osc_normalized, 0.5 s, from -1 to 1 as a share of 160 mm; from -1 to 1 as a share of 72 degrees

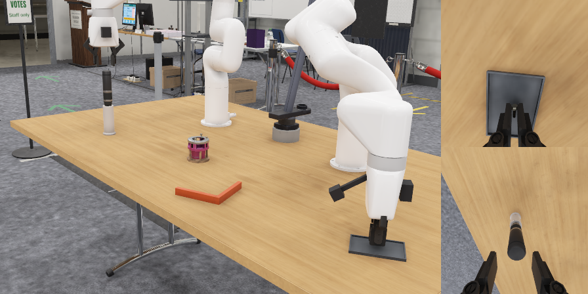R 486 -452 276, 0 1 -100, -96 28 0, 50. L 467 690 36, 0 0 -100, -78 -63 0, 8. Camera 1348 1200 510, -62 -73 -29, -76 65 2

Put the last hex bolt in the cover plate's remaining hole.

[0.000, 0.000, 0.000, 0.000, 0.000, 0.000, -0.11, 0.006, 0.007, -0.025, 0.000, 0.000, 0.000, 0.99]
